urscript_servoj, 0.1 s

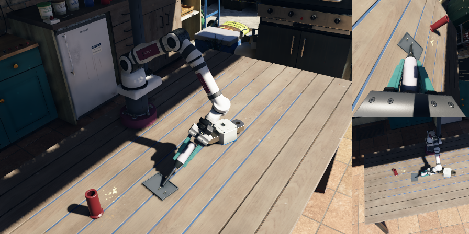R joints 3 54 90 -71 77 -106, 385 -188 66, -27 -68 -68, -82 -21 53, 32. Camera 943 -900 860, -52 65 -56, 80 60 -4
servoj([0.0495, 0.9491, 1.5647, -1.2478, 1.3504, -1.8467])
rq_move(152)

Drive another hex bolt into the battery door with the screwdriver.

servoj([0.0542, 0.9423, 1.5661, -1.2501, 1.3539, -1.8537])
rq_move(255)
